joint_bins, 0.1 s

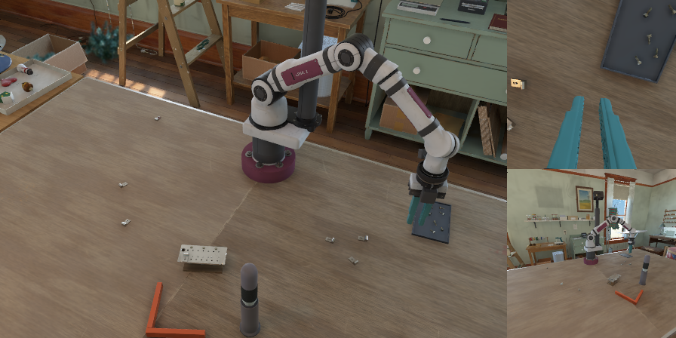R joints -77 47 80 -18 63 44, 114 470 850, 2 0 -100, -28 96 -1, 17. Camera 989 458 1718, -66 -34 -67, -45 89 -1

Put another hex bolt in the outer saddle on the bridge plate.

118 135 120 127 129 127 54
